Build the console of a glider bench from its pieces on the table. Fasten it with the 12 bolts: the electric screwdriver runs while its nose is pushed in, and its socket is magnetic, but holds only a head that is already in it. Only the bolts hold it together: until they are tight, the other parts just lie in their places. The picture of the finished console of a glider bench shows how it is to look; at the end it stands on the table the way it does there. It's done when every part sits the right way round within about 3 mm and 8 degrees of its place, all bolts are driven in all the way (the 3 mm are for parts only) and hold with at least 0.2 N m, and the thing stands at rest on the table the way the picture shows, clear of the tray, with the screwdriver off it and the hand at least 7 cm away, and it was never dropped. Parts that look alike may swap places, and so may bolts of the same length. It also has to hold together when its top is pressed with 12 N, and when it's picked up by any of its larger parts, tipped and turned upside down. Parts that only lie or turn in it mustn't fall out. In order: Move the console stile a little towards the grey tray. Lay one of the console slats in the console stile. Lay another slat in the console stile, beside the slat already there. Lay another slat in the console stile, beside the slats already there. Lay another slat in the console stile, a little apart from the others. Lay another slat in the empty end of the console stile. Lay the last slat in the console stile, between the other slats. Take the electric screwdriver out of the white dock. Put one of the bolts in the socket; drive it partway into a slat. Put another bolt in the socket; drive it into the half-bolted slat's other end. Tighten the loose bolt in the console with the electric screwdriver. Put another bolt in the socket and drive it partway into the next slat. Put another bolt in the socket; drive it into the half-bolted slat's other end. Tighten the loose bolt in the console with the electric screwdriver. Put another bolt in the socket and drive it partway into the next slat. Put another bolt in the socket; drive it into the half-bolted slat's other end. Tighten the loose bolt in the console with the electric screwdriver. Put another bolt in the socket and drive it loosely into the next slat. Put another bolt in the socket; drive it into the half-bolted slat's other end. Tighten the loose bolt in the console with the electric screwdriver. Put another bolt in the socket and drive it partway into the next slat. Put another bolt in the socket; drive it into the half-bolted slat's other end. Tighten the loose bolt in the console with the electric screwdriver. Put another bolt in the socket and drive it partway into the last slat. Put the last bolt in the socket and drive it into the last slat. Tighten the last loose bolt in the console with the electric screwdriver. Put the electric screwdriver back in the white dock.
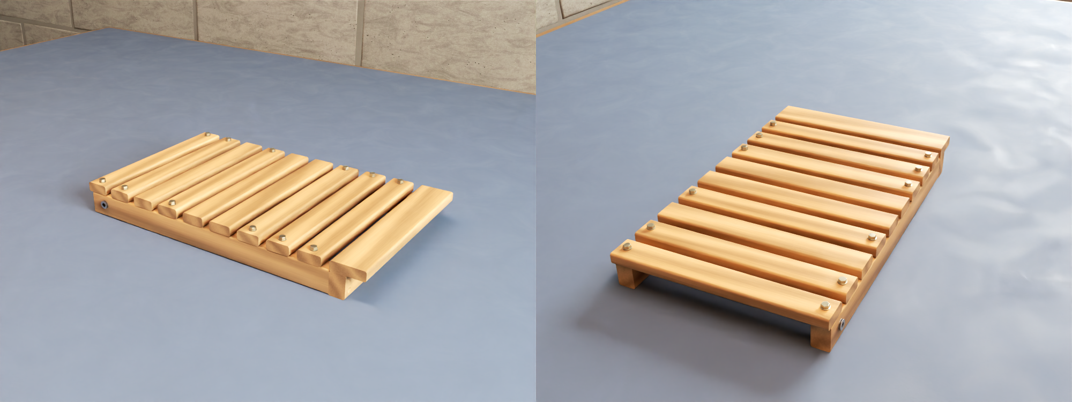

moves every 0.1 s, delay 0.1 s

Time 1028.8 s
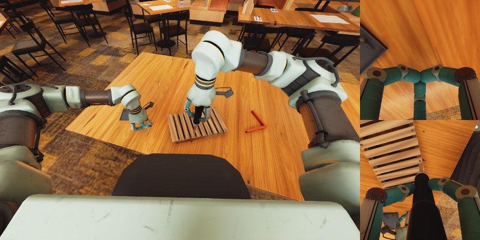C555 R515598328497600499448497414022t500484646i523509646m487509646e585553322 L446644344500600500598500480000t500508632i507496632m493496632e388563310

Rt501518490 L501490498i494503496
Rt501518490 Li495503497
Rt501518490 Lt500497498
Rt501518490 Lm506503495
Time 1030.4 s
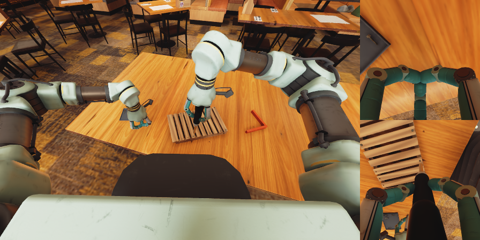C555 R515598328497600499449497414022t500484646i523509646m487509646e585553322 L446641343500600500598500480000t500507631i506497631m493496632e387561310

Rt501518490 Lt500498499i497500499
Rt501518490 Li497501498m506502495
Rt501518490 Li497500499m505502496
Rt501518490 Lt500499500i498500500m504502497
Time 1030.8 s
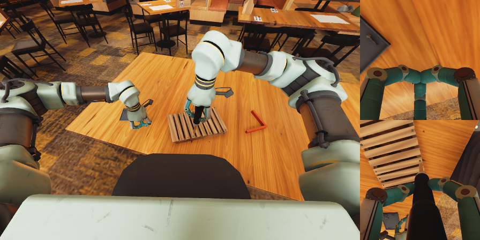C555 R515598328497600499449497414022t500484646i523509646m487509646e585553322 L446641343500600500598500480000t500507631i506497631m493496632e387561310

Rt501518490 Lt500499499m504502496
Rt501518490
Rt501518490 Li498500499
Rt501518490
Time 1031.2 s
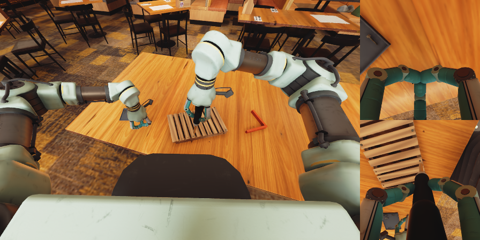C555 R515598328497600499448497414022t500484646i523509646m487509646e585553322 L446641343500600500598500480000t500507631i506497631m493496632e387561310

Rt501518490m523490485
Rt501518490 Li497501498
Rt501518490
Rt501517490
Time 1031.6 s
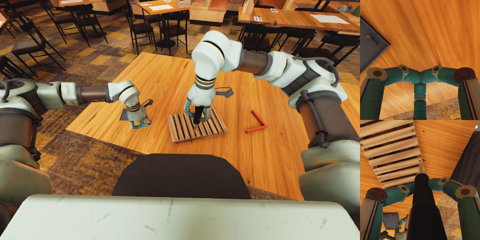C555 R515598328497600499449497414022t500484646i523509646m487509646e585553322 L446641343500600500598500480000t500507631i506497631m493496632e387561310

Rt501517490 L501499499500497500500m504502497
Rt501517490 L501500498500485500500
Rt501517490 L501502498500471500500
Rt501517490 L501505497500461500500
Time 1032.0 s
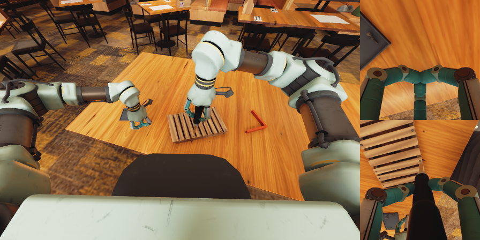C555 R515598328497600499449497414022t500483645i523509646m487509646e585553322 L446642343500600500600500493000t500507631i506497631m493496632e387562310

Rt501517490 L501506498500456500500
Rt501517491 L500507498500455500500
Rt501517491 L500507499500455500500
Rt501517491 L500509499500458500500t500498499
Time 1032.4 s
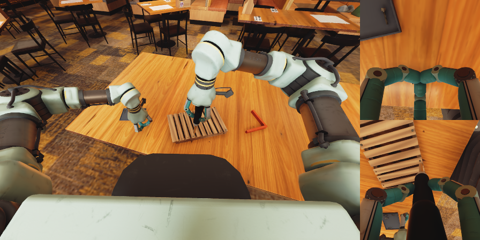C555 R515598328497600499449497414022t500483645i523509646m487509646e585553322 L446644343501600500590500543000t500507631i506497631m493496632e387567309

Rt501517491 L500512499500462500500i496502497
Rt501517491 L500513499500472500500t500497498m505502496
Rt501517491 L501512499501481500500i495502497m506503496
Rt501517491 L501511499
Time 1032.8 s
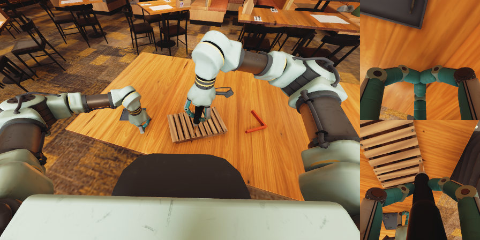C555 R515598328497600499449497414022t500483645i523509646m487509646e585553322 L446649343501600500568500574000t500507631i506497631m493496632e387573308

Rt501517491 L501510498500496500500i496502497m505502497
Rt501517491 L501506499t500499499i499501499m501501499
Rt501517491m523489485 Lt500501500i501500500m499499500
Rt501517491 L500500499t500502500i502499500m498499500
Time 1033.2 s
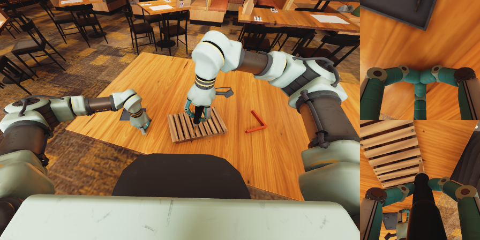C555 R515598328497600499449497414022t500483645i523509646m487509646e585553322 L446652343501600500566500575000t500508631i506497631m492496632e388575308

Rt501517491 Lt500504500i503498500m497498500
Rt501517491 Lt500505500i504497500m496498500
Rt501517491 Lt500505501i505497501m496498500
Rt501517491 Lt500504501i504497501m497498500
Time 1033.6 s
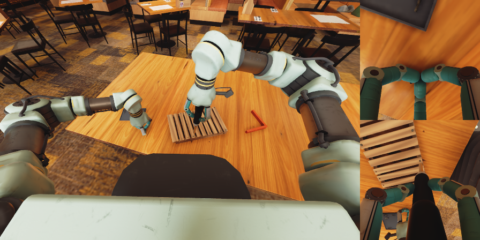C555 R515598328497600499449497414022t500483645i523509646m487509646e585553322 L446652343501600500566500575010t500513632i511494631m488494632e388575307

Rt501517491 Li503498501
Rt501517491
Rt501517491 Li501499501
Rt501517491
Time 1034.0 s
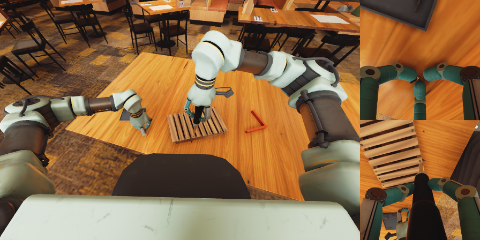C555 R515598328497600499449497414022t500483645i523509646m487509646e585553322 L446652343501600500566500575014t500515632i513493633m487493632e388575307

Rt501517491 L501497499
Rt501517491 L500491498500502500500
Rt501517491 L499484497500508500500
Rt501517491 L498482496501523500500
Rt501517491 L497485495501539500500
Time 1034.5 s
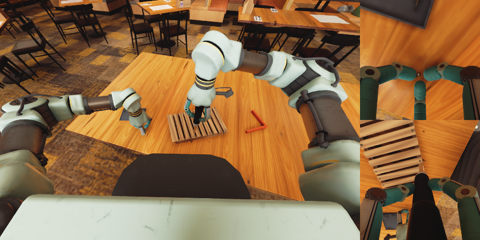C555 R515598328497600499449497414022t500483645i523509646m487509646e585553322 L446648342501600500573500569014t500515632i513492633m487493632e387572307

Rt501517491 L496488494500551500500
Rt501517491 L496489493500556500500
Rt501517491 L496490493500557500500
Rt501517491 L496491493500554500500
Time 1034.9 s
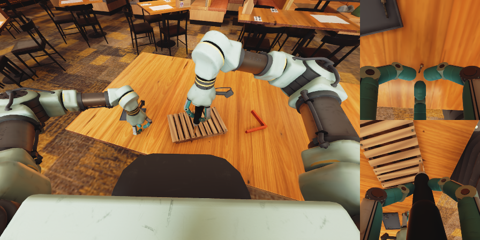C555 R515598328497600499449497414022t500483645i523509646m487509646e585553322 L444645341501600500599499515014t500515632i513492633m487493632e385566308

Rt501517491 L497494495500539500500
Rt501517491
Rt501517491
Rt501517491
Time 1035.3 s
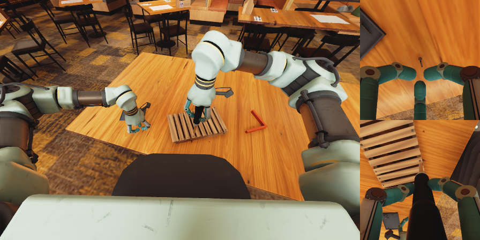C555 R515598328497600499449497414022t500483645i523509646m487509646e585553322 L443644340501600500598499481014t500515632i513492633m487493632e384563308

Rt501517491
Rt501517491
Rt501517491
Rt501517491
Rt501517491
Rt501517491
Rt502517491
Rt502517491
Rt502517491
Rt502517491
Rt502517491
Rt502517491
Rt502517491
Rt502517491
Rt502517491 L501504497500495501500
Rt502517491 L501514496500486501500
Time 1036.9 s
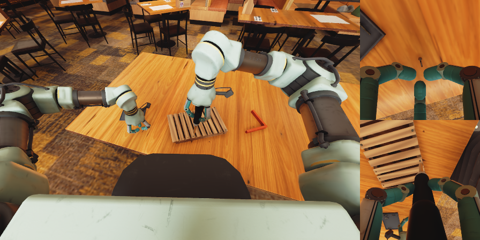C555 R515598328497600499449497414022t500483645i523509646m487509646e585553322 L443644340500600500598500482014t500515632i513492633m487493632e385563308

Rt502517491 L501520495500484501500
Rt502517491 L500520496
Rt502517491 L500516497501495500500
Rt502517491 L500512498
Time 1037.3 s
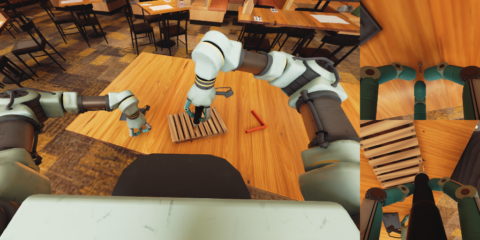C555 R515598328497600499449497414022t500483645i523509646m487509646e585553322 L443651339500600499600500496014t500515632i513492633m487493632e385568307

Rt502517491 L500508499
Rt502517491 Li499501500
Rt502517491 Lt500496501i496502501m504502501
Rt502517491
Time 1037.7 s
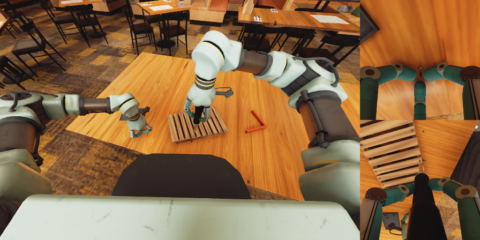C554 R515598328497600499449497414022t500483645i523509646m487509646e585553322 L443652339500600501600500496012t500514632i512493632m488493632e385569308

Rt502517491 L500502498t500496501i496503501
Rt502517491 Lt500496500i496503500m504502500
Rt502517491 Lt500496500i496503500m504502500
Rt502517491 Lt500496500i496503500m504502500
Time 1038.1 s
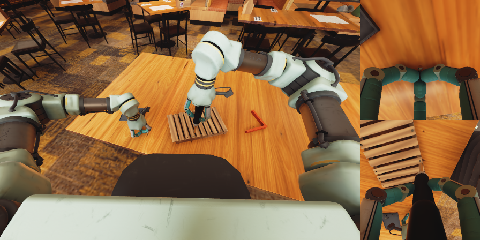C554 R515598328497600499449497414022t500483645i523509646m487509646e585553322 L443652339500600501600500496001t500508632i507496632m492495632e385569307

Rt502517491 Lt500496500i496503500m504502500
Rt502517491 Lt500501500i500501500m502501500
Rt502517491 Lt500498498i497502497m503502497
Rt502517491 Lt500497497i495503496m504503496
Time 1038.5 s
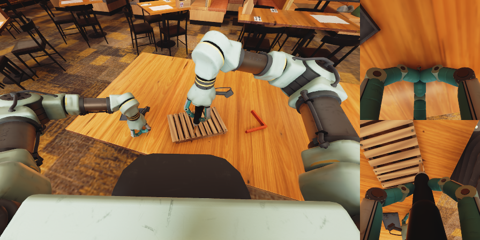C554 R515598328497600499449497414022t500483645i523509646m487509646e585553322 L443652339500600501600500496000t500508632i507496632m493496632e385569307

Rt502517491 L500496497m504502497
Rt502517491 L500486497
Rt502517491 L500477497i496503498
Rt502517491 L500471499i496503497
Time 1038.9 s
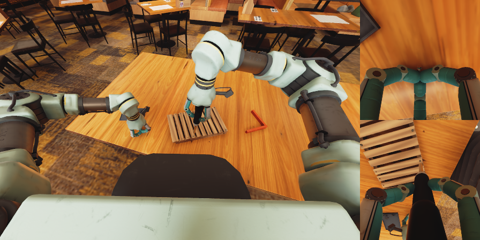C555 R515598328497600499448497414022t500483645i523509646m487509646e585553322 L443649338500600500600500496000t500508632i506496632m493496632e385567307

Rt502517491 L500475499
Rt502517491
Rt502517491
Rt502517491
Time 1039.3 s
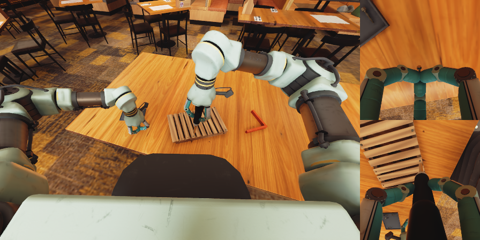C555 R515598328497600499449497414022t500483645i523509646m487509646e585553322 L443644338500600500600500496000t500508632i506496632m493496632e384563307

Rt502517491
Rt502517491
Rt502517491
Rt502517491
Rt502517491
Rt502517491
Rt502517491i470485482
Rt502517491
Rt502517491
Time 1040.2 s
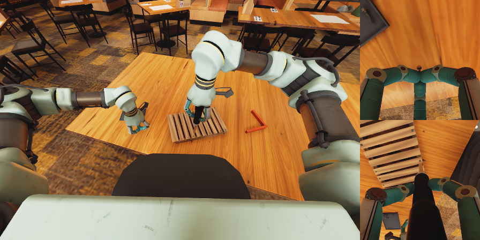C555 R515598328497600499449497414022t500483645i523509646m487509646e585553322 L443643338500600500600500496000t500508632i506496632m493496632e384563307

Rt502517491i470486482
Rt502517491
Rt502517491
Rt502517491
Rt502517491 Li497504497
Rt502517491
Rt502517491
Rt502517491
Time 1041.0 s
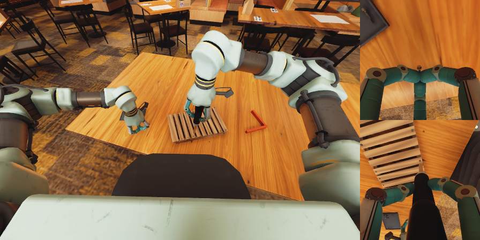C555 R515598328497600499449497414022t500483646i523509646m487509646e585553322 L443644338500600500600500496000t500508632i506496632m493496632e384563307

Rt502517491
Rt502517491
Rt502517491
Rt502517491
Rt502517492
R500496499t502517492 L501496499
R500484500t502517491 L502484500
R499470500t502517491 L503470501501501499500
R499454500t502517491 L508461502509508491500
R497444499t502517491 L512460501518516482500
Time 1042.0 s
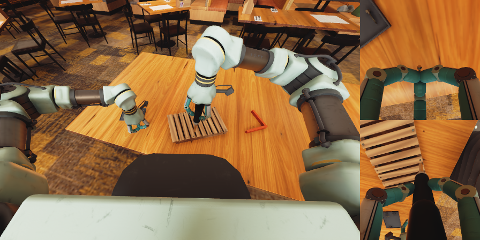C555 R515591328497600499448497414022t500483646i523509646m487509646e584548322 L444636339502600503600498494000t500508632i506496632m493496632e382560306

R490440503500497500500t502517491 L517462500526523474500
R480443507500494500500t502517491 L520464501530527469500
R467453514500489499500t502517491 L521465503531527466500
R458463518500485499500t502517491 L521467504530526465500
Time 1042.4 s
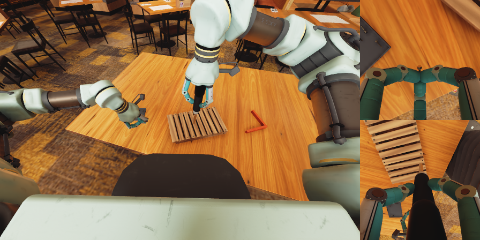C554 R511574330497600499452497412022t500483646i523509646m487509646e577533322 L450626341532591524591476467000t500508632i506496632m493496632e369562291

R455472519501484500500t502517491 L520470504526520466500
R457477518501484500500t502517491 L518474504521515467500
R461480516501486500500t502517491 L516477504516512469500i496503497e492521477
R465482514501487500500t502517491 L514480505514510471500
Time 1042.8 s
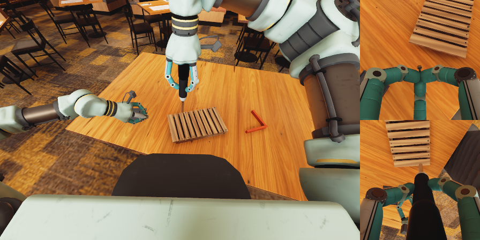C554 R495564337498600498470497404022t500483646i523509646m487509646e562524323 L459614342573559534564457436000t500508632i506496632m493496632e363566278

R467483513501488501500t502517491 L513482505513509472500e503542484
R467484514501488501500t502517491 L514483506513508473500
R462482517501486501500t502517491 L520482507513508472500
R458481518500485500500t502517491 L525481508512508473500
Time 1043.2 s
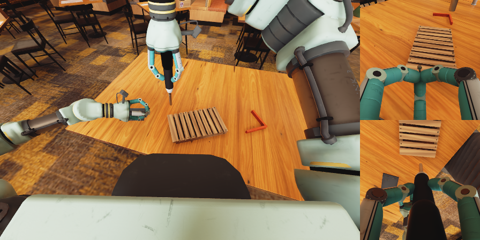C554 R483560343498600498485498401022t500483646i523509646m487509646e548518321 L464608344590529532542451424000t500508632i506496632m493496632e364581274

R463483515500487500500t502517491 L529486508509506480500
R473488510501491500500t502517491 L528492507
R486500504t502517491 L521497504
R496510500t502517491e493513504
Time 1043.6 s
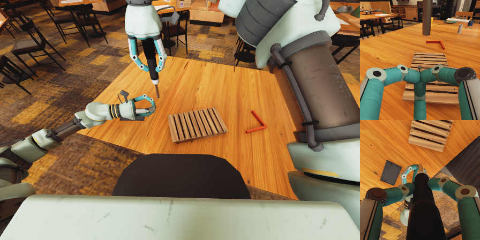C554 R472556347499600498497498400022t500483646i523509646m487509646e535514318 L473605347595510528530450418000t500508632i506496632m493496632e372594276

R501517499t502517491
R501517499t502517491
R500511499t502517491
R500505498t502517491
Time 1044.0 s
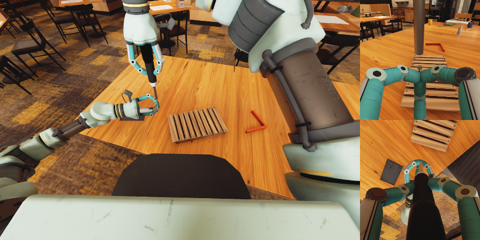C555 R471561347498600498497498400022t500483646i523509646m487509646e535519320 L474605347595510528530450418000t500508632i506496632m493496632e372594277

Rt502517491
Rt502517491
Rt502517491
Rt502517491
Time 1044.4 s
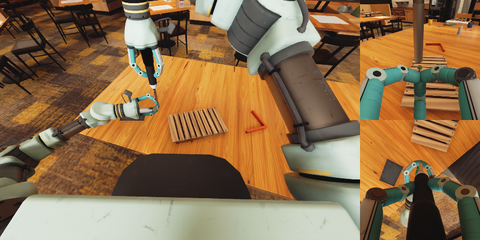C554 R471563347498600498497498400022t500483646i523509646m487509646e535520320 L474605347595510528530450418000t500508632i506496632m493496632e372594277

Rt502517491
Rt502517491
Rt502517491
Rt502517491
R502498498500499500500t502517491
Rt502517491
Rt502517491
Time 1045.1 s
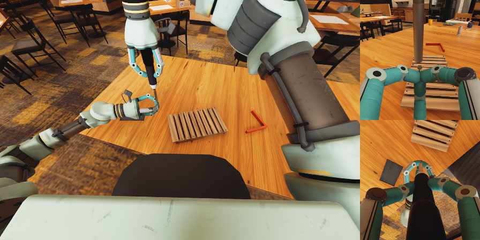C554 R471563347498600498498498400022t500483646i523509646m487509646e535520320 L474605347595510528530450418000t500508632i506496632m493496632e372594277

Rt502517491
Rt502517491
Rt502517491
Rt502517491
Rt502517491i470487482
Rt502517491
Rt502517491
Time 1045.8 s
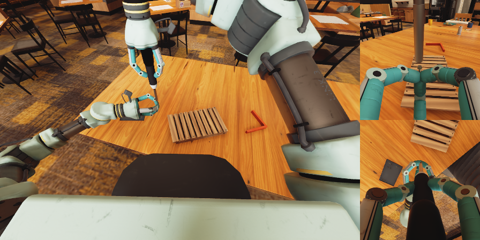C554 R471563347498600498498498400022t500483646i523509646m487509646e535520320 L474605347595510528530450418000t500508632i506496632m493496632e372594277

Rt502517491
Rt502517491
Rt502517491
Rt502517491
Rt502517491i470486482
Rt502517491
Rt502517491
Rt502517491
Rt502517491
Rt502517491
Rt502517491
Rt502517491
Rt502517491
Rt502517491
Rt502517491
Rt502517491 L501497499
Rt502517491 L500494498
Rt502517491 L499492498
Rt502517491 L499493498
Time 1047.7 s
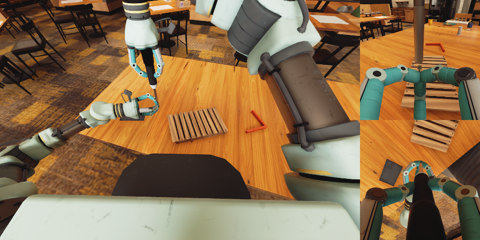C554 R471563347498600498498498400022t500483646i523509646m487509646e535520320 L473604347595510528530450418000t500508632i506496632m493496632e372593277

Rt502517491 L500495499
Rt502517491
Rt502517491
Rt502517491
Rt502517491
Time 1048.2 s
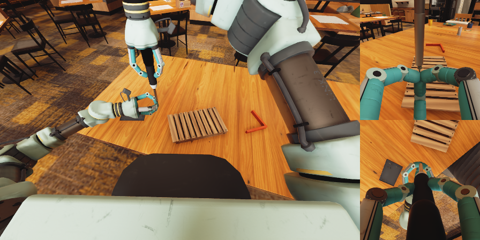C554 R471563347498600498498498400022t500483646i523509646m487509646e535520320 L473603347595510528530450418000t500508632i506496632m493496632e371593277

Rt502517491
Rt502517491
Rt502517491
Rt502517491
Rt502517491
Rt502517491
Rt502517491
Rt502517491
Rt502517491
Rt502517491
Rt502517490
Rt502517490
Rt502517491 L500497499
Rt502517491
Rt502517491 L500496499
Rt502517491 L500496498
Rt502517491 L500496498
Rt502517491 L501495498
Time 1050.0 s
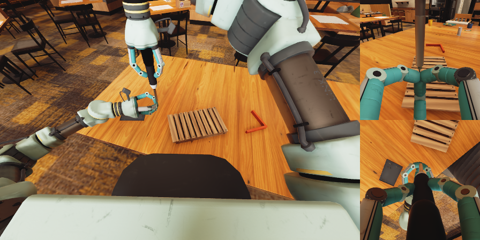C554 R471563347498600498498498400022t500483646i523509646m487509646e535520320 L473602347595510528530450418000t500508632i506496632m493496632e371592277

Rt502517491 L501495499
Rt502517491 L501495499
Rt502517491 L501495499i495503496m505503497
Rt502517491 Lt500496498i495504496
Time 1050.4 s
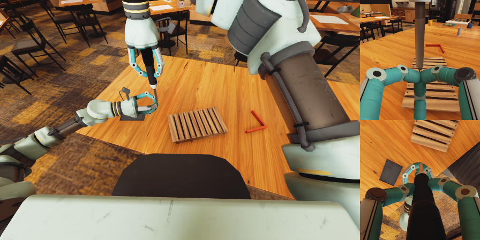C554 R471562347498600498498498400022t500483646i523509646m487509646e535520320 L473601347595510528530450418000t500508632i506496632m493496632e371592277

Rt502517491 Lt500495497i494504495m506504495
Rt502517491 Lm507504495
Rt502517491 Li493505495
Rt502517491
Rt502517491
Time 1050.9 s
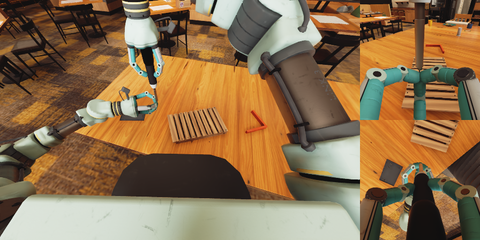C554 R471562347498600498498498400022t500483646i523509646m487509646e535520320 L473601347595510528530450418000t500507632i506496632m493495632e371592277

Rt502517491
Rt502517491
Rt502517491
Rt502517491
Rt502517491
Rt502517491
Rt502517491
Rt502517491
Rt502517491 L501498499
Rt502517491 L501500499
Rt502517491 L502501499
Rt502517491 L503501499
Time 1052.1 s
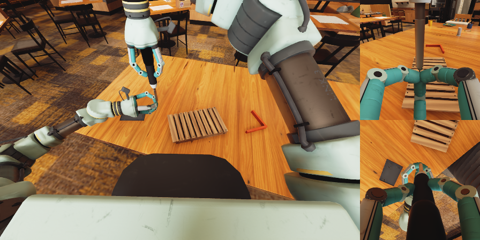C554 R471562347498600498498498400022t500483646i523509646m487509646e535520320 L473601347595510528530450418000t500507632i505496633m493496632e371592277

Rt502517491 Lt500497498i496503497m505503497
Rt502517491 L503499499
Rt502517491 Li496502497
Rt502517491 L502498499
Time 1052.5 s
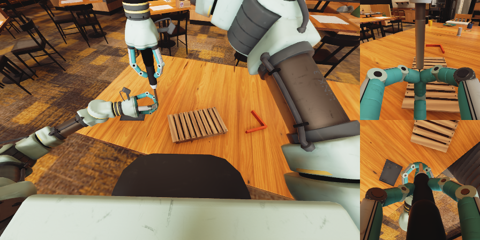C554 R471563347499600498498498400022t500483646i523509646m487509646e535520320 L473602347595510528530450418000t500507632i506496633m493496632e371592277

Rt502517491 L501497498
Rt502517491 L500496498
Rt502517491
Rt502517491 L500497499
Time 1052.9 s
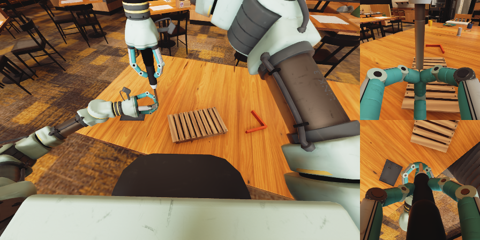C554 R471563347499600498498498400022t500483646i523509646m487509646e535520320 L473601347595510528530450418000t500507632i506495633m493496632e371592277

Rt502517491
Rt502517491
R501498499t502517491
Rt502517491
Rt502517491
Rt502517491
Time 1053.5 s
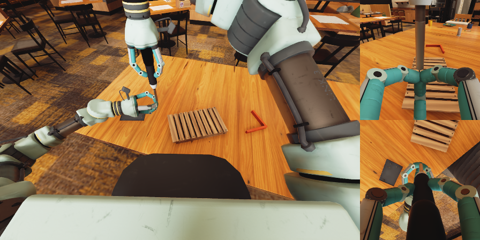C554 R471563347498600498498498400022t500483646i523509646m487509646e535520320 L473601347595510528530450418000t500507632i506495633m493496632e371592277

Rt502517491
Rt502517491
Rt502517491
Rt502517491
Rt502517491
Rt502517491
Rt502517491
Rt502517491
Rt502517491 L502499499
Rt502517491 L502500499
Rt502517491 L502502499m504502498
Rt502517491 L502503499t500498499i497502498m503502498
Rt502517491 L502504499
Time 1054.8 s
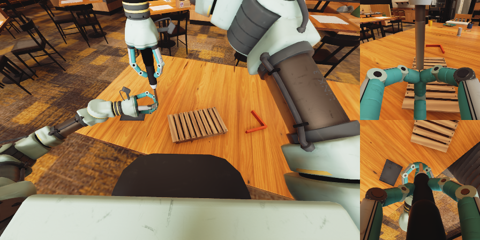C554 R471563347499600498498498400022t500483646i523509646m487509646e535520320 L473602347595510528530450418000t500507632i506496633m493496632e371592277

Rt502517491 L502505499i497501498
Rt502517491 L501506499t500498499m502501499
Rt502517491 L501507499i497501498
Rt502517491 Li498502498
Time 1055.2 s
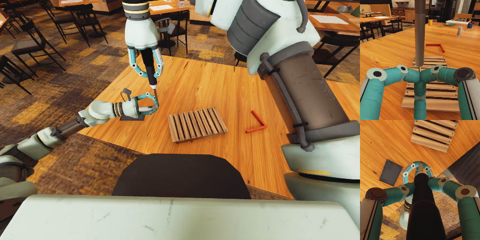C554 R471563347499600498498498400022t500483646i523509646m487509646e535520320 L473604347595510528530450418000t500507633i506496633m493496632e372594277

Rt502517491 L501503499
Rt502517491
Rt502517491
Rt502517491
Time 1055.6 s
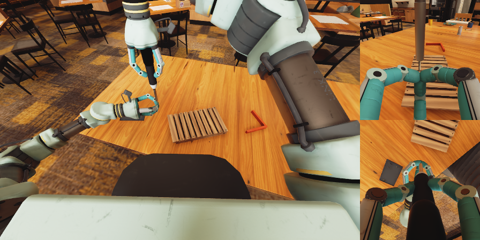C554 R471563347498600498498498400022t500483646i523509646m487509646e535520320 L473605348595510528530450418000t500507633i506496633m493496632e372595276

Rt502517491 L501498498
Rt502517491
Rt502517491
Rt502517491
Rt502517491
Rt502517491
Rt502517491
Rt502517491
Rt502517491
Rt502517491
Rt502517491
Rt502517491
Rt502517491
Rt502517491
Rt502517491
Rt502517491
Rt502517491
Rt502516491
Rt502516491
